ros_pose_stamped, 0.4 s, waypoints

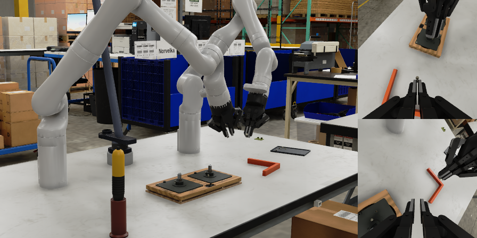R 406 160 929, -16 54 -82, 53 75 39, 11. L 393 299 906, 15 -55 -82, -93 -35 7, 2. Camera 1469 -1156 1275, -69 70 -18, 71 71 1
right_pose: {position: {x: 0.4057, y: 0.1599, z: 0.9295}, orientation: {x: -0.245, y: -0.923, z: -0.254, w: 0.154}}
right_gripper: {position: 0.0110}
left_pose: {position: {x: 0.3927, y: 0.2987, z: 0.9065}, orientation: {x: 0.791, y: -0.535, z: 0.226, w: 0.194}}
left_gripper: {position: 0.0021}

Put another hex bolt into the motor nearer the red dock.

right_pose: {position: {x: 0.4105, y: 0.2010, z: 0.9381}, orientation: {x: -0.496, y: -0.797, z: -0.232, w: 0.253}}
left_pose: {position: {x: 0.3939, y: 0.2859, z: 0.9089}, orientation: {x: 0.756, y: -0.578, z: 0.243, w: 0.189}}
left_gripper: {position: 0.0000}
